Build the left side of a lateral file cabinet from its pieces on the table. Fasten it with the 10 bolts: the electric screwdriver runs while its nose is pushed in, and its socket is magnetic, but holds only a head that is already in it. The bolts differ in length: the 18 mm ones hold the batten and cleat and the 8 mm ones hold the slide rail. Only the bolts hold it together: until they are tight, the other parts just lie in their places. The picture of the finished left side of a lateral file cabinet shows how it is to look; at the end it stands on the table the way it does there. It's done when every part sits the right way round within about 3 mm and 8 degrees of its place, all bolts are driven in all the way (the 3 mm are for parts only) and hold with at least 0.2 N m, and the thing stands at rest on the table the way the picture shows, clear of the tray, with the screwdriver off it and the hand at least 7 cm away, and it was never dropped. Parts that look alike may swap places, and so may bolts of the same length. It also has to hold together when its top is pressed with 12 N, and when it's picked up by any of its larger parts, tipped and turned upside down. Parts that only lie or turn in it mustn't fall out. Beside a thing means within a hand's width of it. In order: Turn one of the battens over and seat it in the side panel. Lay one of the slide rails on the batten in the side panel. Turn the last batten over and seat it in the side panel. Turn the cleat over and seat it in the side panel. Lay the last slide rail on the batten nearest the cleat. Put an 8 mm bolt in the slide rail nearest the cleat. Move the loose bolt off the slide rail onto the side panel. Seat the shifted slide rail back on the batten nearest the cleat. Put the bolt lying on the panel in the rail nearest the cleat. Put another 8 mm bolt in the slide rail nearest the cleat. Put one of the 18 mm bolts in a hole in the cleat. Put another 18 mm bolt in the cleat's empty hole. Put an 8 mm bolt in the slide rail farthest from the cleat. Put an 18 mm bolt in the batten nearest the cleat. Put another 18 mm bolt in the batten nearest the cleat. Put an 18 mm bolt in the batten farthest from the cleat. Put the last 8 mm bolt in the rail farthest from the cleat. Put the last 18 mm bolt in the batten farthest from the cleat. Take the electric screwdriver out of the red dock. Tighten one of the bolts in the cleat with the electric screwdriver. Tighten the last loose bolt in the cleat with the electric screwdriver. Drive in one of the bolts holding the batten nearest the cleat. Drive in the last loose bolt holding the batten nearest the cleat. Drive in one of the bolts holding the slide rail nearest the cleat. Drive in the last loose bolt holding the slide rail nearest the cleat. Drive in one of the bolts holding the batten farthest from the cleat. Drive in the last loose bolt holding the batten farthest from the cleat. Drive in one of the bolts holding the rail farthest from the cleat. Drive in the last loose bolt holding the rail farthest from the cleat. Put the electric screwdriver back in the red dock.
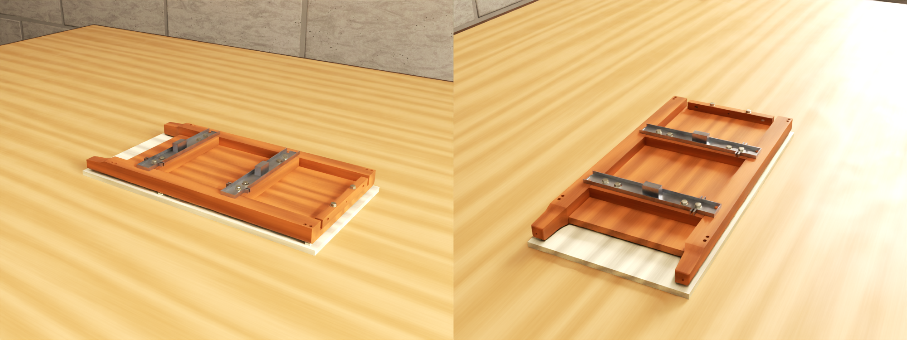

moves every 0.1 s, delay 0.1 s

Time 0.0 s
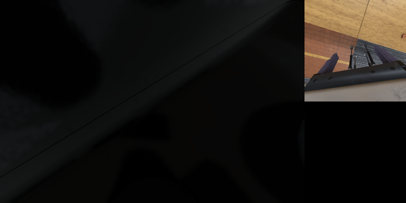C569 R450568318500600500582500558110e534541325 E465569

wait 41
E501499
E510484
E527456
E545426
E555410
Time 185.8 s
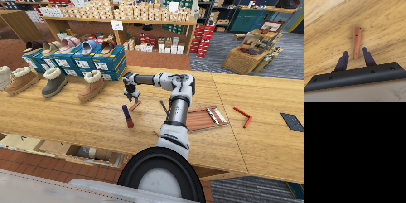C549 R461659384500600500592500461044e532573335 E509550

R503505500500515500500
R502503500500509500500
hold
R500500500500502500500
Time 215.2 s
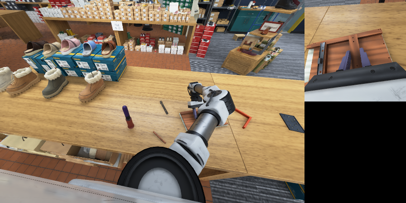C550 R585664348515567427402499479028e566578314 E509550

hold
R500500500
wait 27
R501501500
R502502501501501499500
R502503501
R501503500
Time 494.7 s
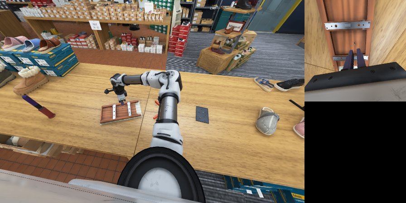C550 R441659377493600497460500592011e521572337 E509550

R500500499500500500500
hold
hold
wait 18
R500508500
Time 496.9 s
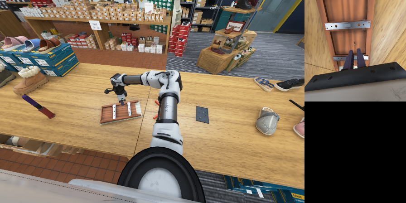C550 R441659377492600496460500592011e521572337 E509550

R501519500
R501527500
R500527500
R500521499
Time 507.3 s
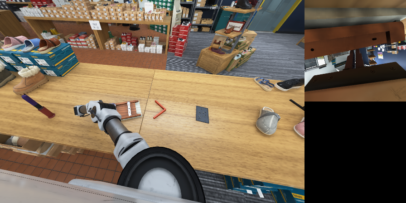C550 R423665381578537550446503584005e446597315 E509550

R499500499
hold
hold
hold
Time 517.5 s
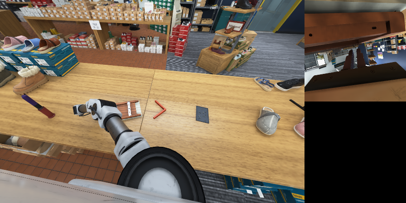C550 R423663380578538550445502584011e448593318 E509550

R538485496497501507500
R547489495496501509500
R552491494495501510500
R554495494495502510500
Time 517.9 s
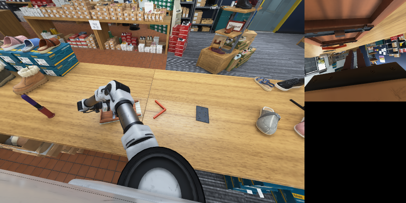C550 R437656379574547548445500584011e466577331 E509550

R555497494495502511500
R556498493495502511500
R557497491495502510500
R556498491494502510500
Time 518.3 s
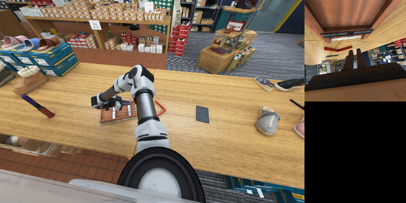C550 R460654376567560544447497585011e492565337 E509550

R555499492494502510500e568484495
R555499493495502510500e574494490
R555499494495502510500
R555499494495502510500e569494478
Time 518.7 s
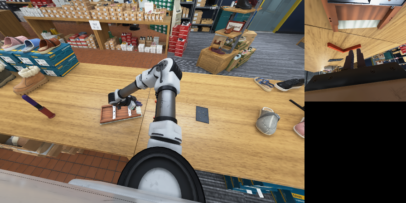C550 R482654373558572538449496586011e520559336 E509550

R554497493495502510500e570499472
R553498492495502510500
R554499492495502510500
R554500492495501509500
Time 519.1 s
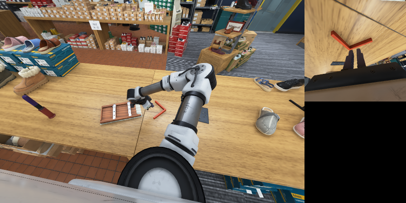C550 R503655370548583530452495588011e547559325 E509550

R554500492495501510500
R554501493495502510500
R554501494494502510500
R553501494494502509500
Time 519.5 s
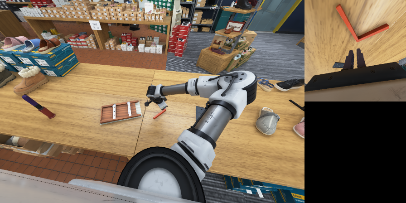C550 R525655367536590523455495589011e567556307 E509550

R553501493495502509500
R555502492495502510500
R556502492495502510500
R555501492494502509500
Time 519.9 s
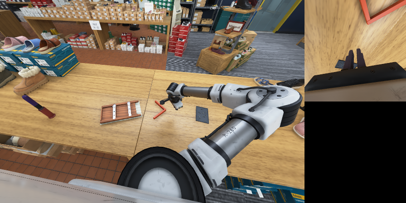C550 R544656364526595516458496590011e579556290 E509550

R553500492494502509500
R553499493494502509500
R552499494495502509500
R547499495495502508500
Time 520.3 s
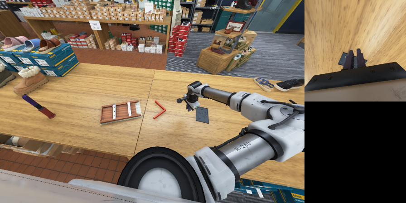C550 R569656360511599506461498592011e585559278 E509550

R539500496496501507500
R526499497497501505500
R515499497
R506499499
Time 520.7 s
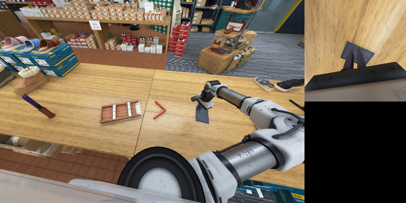C550 R585656358501600500463500593011e587564274 E509550

hold
hold
hold
hold
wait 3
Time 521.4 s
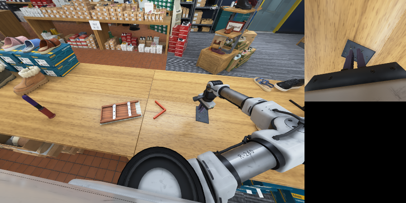C550 R587656358501600500463500593011e588564273 E509550

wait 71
R501501500499498500500
R503502499499494500500
R506504498499489501500
R510505496499483501500
R512506494498477501500
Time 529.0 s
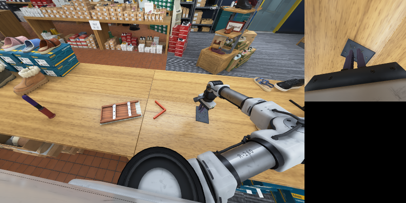C550 R588656358500600499456501590011e588565274 E509550

R514506493498473501500
R514507493498471501500
R514508492498471501500
R514508492498471501500
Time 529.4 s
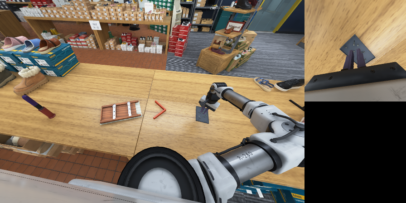C550 R593659355499600496427502568011e588569273 E509550

R514507492498471502500
R513507492498473502500
R512506493498476502500
R510505495499481501500
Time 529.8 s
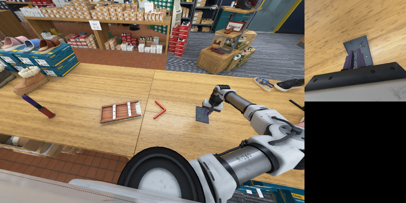C550 R599662352499600493406501534011e589572272 E509550

R506503496499487501500
hold
R501500499500498500500
hold
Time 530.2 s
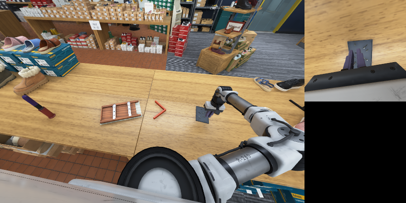C550 R602664350499600491401500515011e589573271 E509550

hold
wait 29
R500501500
R500508500
R500518500
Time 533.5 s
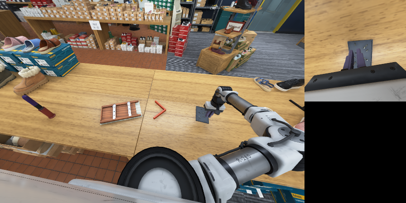C550 R602663350499600491401500514011e589573271 E509550

R500525500
R500526501
R500521501
R500513500
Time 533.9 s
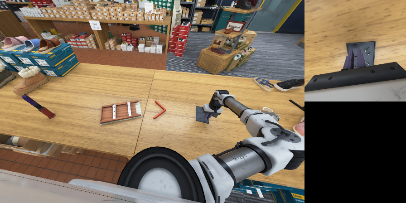C550 R602672350499600491401500514011e589578273 E509550

R499507500
R499505500
hold
R500502500
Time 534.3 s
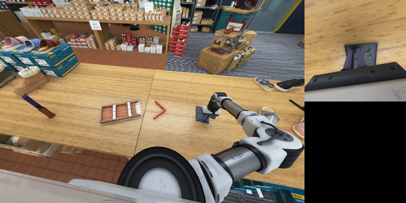C550 R602676350499600491401500514011e588581274 E509550

R501501500
hold
hold
hold
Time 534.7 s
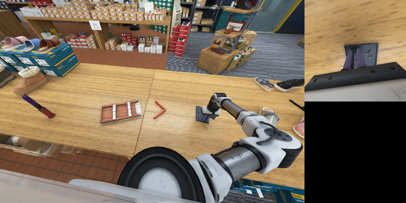C550 R602677350499600491401500514011e588581274 E509550

hold
hold
R500500500500500500489
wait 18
R500498500
R499495500
